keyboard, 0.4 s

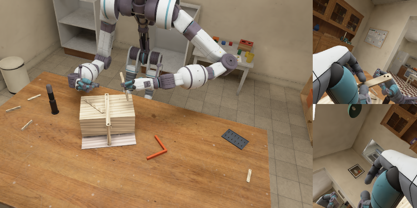R -270 873 1118, 94 -8 -32, -32 -40 -86, 8, tips 24 38 133, 26 78 136, 9 54 92. L -115 846 1125, -85 41 32, 47 33 82, 2, tips 24 -42 133, 27 -72 136, 9 -56 79. Base. Camera 1150, 6 65 75, 100 -8 0

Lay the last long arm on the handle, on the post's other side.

R> x1 L> a55 r28 w5 i5 e2 j17 x1
